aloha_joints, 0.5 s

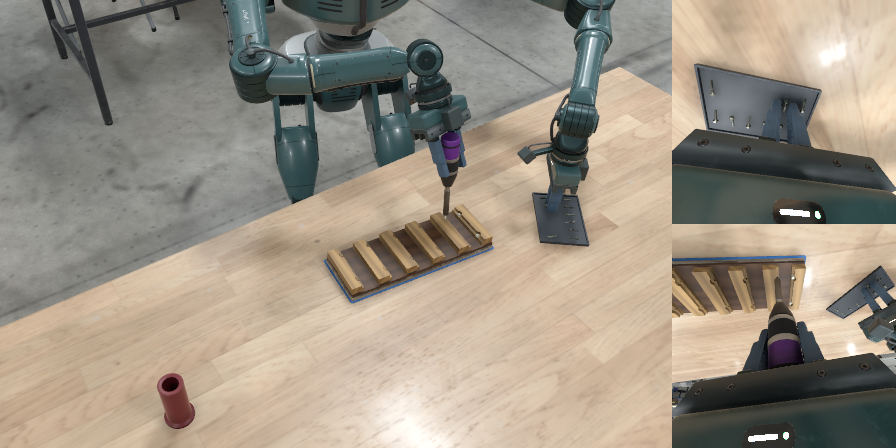R joints 79 7 -82 90 -125 80 -125, 505 90 161, 42 22 -88, -45 89 0, 36. L joints 76 53 -97 82 -96 72 -79, 502 332 15, 1 -1 -100, -94 34 -1, 11. Torso joints 355. Base. Camera 1403 -338 949, -70 16 -70, 22 98 1
[1.331, 0.921, -1.686, 1.438, -1.678, 1.249, -1.373, 0.10, 1.370, 0.124, -1.423, 1.576, -2.176, 1.403, -2.175, 0.33, 0.355, 0.000, 0.000, 0.000]

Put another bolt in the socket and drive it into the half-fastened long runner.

[1.330, 0.922, -1.687, 1.439, -1.679, 1.248, -1.372, 0.10, 1.391, 0.064, -1.407, 1.439, -2.086, 1.432, -2.260, 0.00, 0.355, 0.000, 0.000, 0.000]
